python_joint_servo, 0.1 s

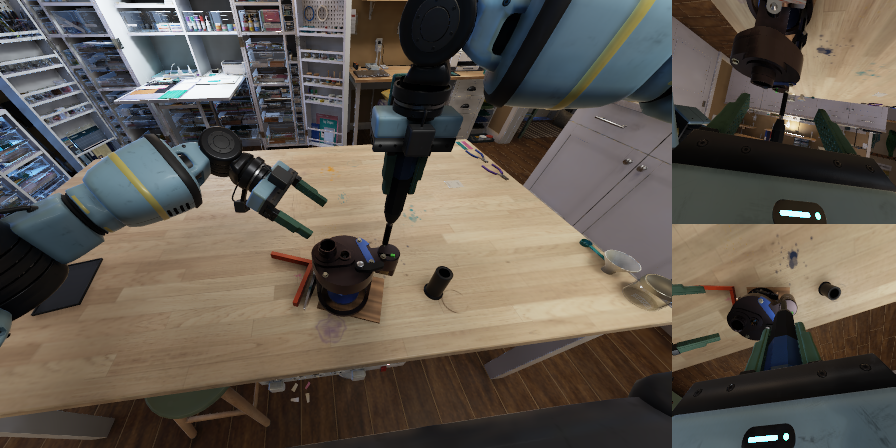R joints 142 33 -96 95 111 -96 69, 503 -150 317, 0 0 -100, -12 -99 0, 32. L joints 110 25 -81 73 133 -71 108, 547 0 224, -30 -77 -56, 93 -36 0, 90. Torso joints 395. Base. Head -6 45. Camera 199 -9 541, 70 -8 -71, -11 -99 0
right.servo_j([2.478, 0.572, -1.672, 1.661, 1.933, -1.668, 1.203])
right.gripper.move(0.032)
left.servo_j([1.922, 0.431, -1.421, 1.269, 2.329, -1.234, 1.884])
left.gripper.move(0.090)
torso.move(0.395)
base.move(0.000, 0.000, 0.000)
head.move(-0.110, 0.784)

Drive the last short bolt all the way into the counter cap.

right.servo_j([2.472, 0.573, -1.675, 1.665, 1.929, -1.662, 1.205])
right.gripper.move(0.001)
left.servo_j([1.923, 0.431, -1.422, 1.269, 2.328, -1.234, 1.885])
